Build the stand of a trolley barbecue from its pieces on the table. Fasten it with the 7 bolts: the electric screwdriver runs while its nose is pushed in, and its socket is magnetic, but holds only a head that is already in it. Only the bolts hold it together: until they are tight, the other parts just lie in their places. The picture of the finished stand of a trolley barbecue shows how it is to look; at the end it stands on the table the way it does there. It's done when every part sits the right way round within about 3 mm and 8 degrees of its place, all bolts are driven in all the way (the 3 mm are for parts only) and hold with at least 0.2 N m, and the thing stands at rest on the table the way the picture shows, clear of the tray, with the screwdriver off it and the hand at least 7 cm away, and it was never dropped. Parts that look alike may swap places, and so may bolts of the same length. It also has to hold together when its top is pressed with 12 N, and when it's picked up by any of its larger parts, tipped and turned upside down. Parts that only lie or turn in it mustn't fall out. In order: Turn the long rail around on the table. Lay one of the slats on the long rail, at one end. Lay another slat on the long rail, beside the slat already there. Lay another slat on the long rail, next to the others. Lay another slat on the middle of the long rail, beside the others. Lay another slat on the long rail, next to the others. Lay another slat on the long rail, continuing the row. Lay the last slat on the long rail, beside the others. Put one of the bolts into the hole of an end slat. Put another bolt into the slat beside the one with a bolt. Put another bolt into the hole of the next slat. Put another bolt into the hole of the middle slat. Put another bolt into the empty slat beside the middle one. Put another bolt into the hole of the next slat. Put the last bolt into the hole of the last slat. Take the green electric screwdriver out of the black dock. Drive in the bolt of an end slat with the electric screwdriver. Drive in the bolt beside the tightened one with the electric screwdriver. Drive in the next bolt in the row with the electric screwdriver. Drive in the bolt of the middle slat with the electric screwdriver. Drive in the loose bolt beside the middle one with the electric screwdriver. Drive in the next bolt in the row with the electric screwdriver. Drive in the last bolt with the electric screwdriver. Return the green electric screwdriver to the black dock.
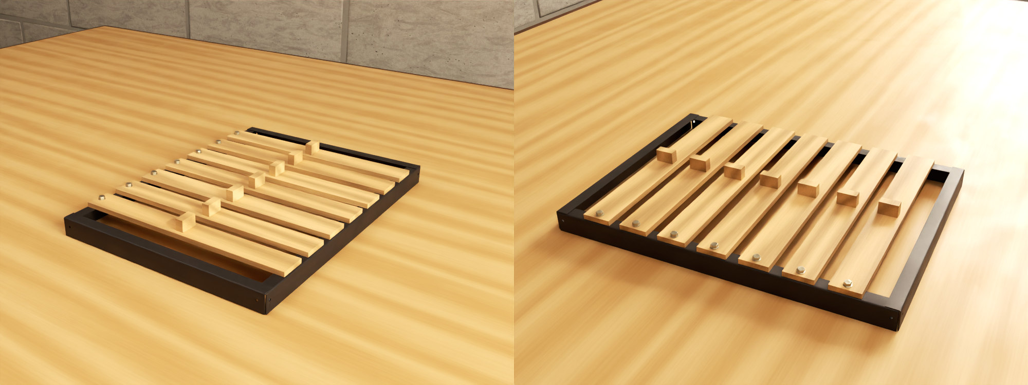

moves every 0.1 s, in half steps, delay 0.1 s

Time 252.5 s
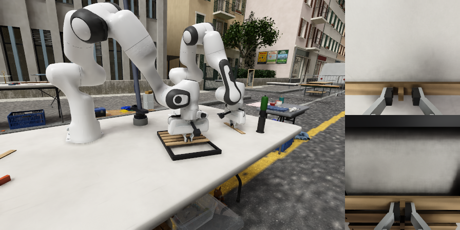C514 R522581442500600500404500471007e435455419 L604585516500600500481500598030e541442522

L498500499500502500470
L500500500
L500500500500500500500
hold
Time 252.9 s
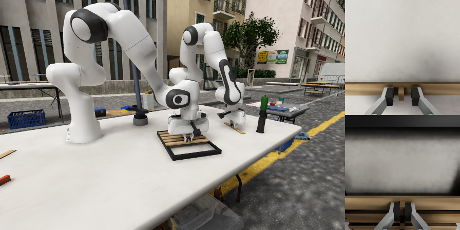C514 R522581442500600500404500471007e435455419 L604585516500600500481500598013e541442522

hold
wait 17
R498502499500500500515
hold
hold
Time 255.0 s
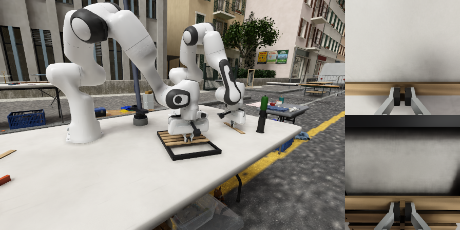C514 R522581442500600500404500471007e435455419 L604585516500600500481500598007e541442522

hold
L500498500
R502482501 L504484498e485492507
R500462500 L504464495e469482515
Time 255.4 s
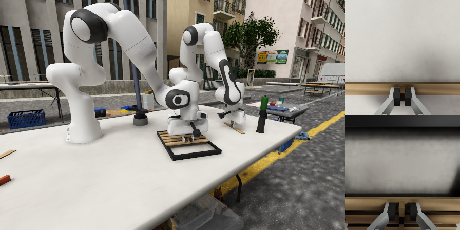C514 R522581442500600500404500471022e435455419 L604585516500600500481500598007e540441523

R488442486500506500500 L497434490500504500500
R469436467502512501508 L483414485500510500500
R449450448500518500500 L462426464500520500500
R431480435500522500500 L441454442500530500500
